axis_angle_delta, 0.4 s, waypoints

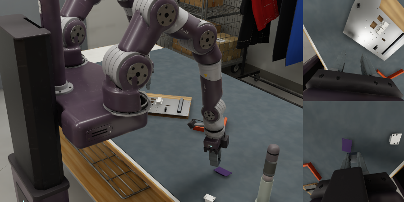R 417 -210 74, 20 2 -98, -87 -46 -18, 23. L 455 306 151, -1 -1 -100, 93 -38 0, 46. Base. Camera -416 -932 845, 54 71 -45, 81 -59 2

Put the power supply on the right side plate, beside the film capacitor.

right position: 2.0 3.2 0.1; rotation: -0.22 -0.16 0.96 28.8; gripper: 1.7
left position: 0.0 0.0 0.0
base: 0.0 0.0 0.0
